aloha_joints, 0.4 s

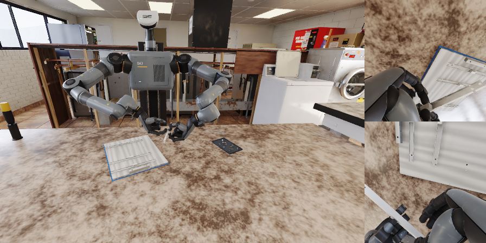R joints 40 54 -61 105 -89 34 -43, 476 57 889, 19 98 -3, 5 -4 -100, 25, tips 16 26 124, 25 68 124, 6 68 125, -13 40 66. L joints 50 58 -58 91 129 -69 108, 529 73 886, -21 -98 1, 17 -3 99, 1, tips 17 -33 108, 25 -55 109, 6 -45 63, -14 -43 56. Torso joints 623. Base. Camera 1264 21 1245, -91 15 -38, 15 99 2
[0.879, 1.020, -1.008, 1.589, 2.247, -1.202, 1.892, 0.01, 0.017, -0.033, 0.108, 0.025, -0.055, 0.109, 0.006, -0.045, 0.063, -0.014, -0.043, 0.056, 0.693, 0.945, -1.063, 1.839, -1.558, 0.587, -0.745, 0.26, 0.016, 0.026, 0.124, 0.025, 0.068, 0.124, 0.006, 0.068, 0.125, -0.013, 0.040, 0.066, 0.623, 0.000, 0.000, 0.000]

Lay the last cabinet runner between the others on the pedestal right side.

[0.879, 1.020, -1.008, 1.589, 2.247, -1.202, 1.892, 0.01, 0.018, -0.038, 0.106, 0.025, -0.049, 0.106, 0.006, -0.045, 0.064, -0.013, -0.043, 0.056, 0.663, 0.980, -1.046, 1.855, -1.520, 0.587, -0.793, 0.27, 0.016, 0.026, 0.124, 0.026, 0.068, 0.124, 0.006, 0.068, 0.125, -0.013, 0.040, 0.066, 0.623, 0.000, 0.000, 0.000]
